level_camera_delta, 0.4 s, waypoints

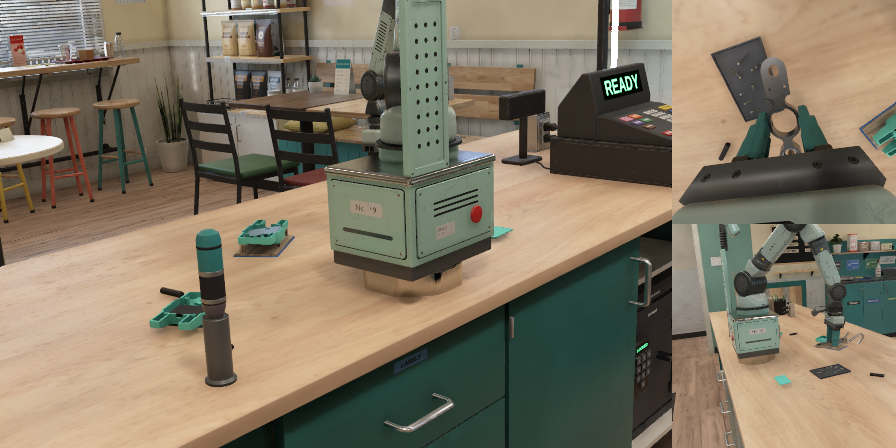R 92 437 2018, 0 100 -9, -71 -6 -70, 40. Camera 552, -1 26 97, 100 5 0

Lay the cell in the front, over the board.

R371498455497550496490
